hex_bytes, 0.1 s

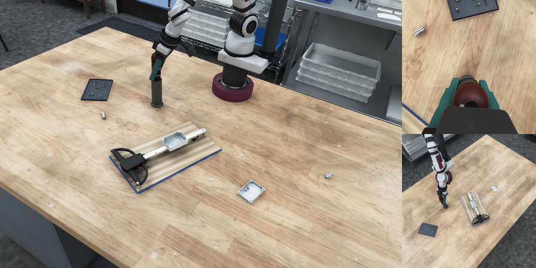R -121 558 953, -34 93 11, 31 0 95, 32. Camera 1448, 5 66 75, 100 -8 0

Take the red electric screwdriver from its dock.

80B8007C0800800800FE2
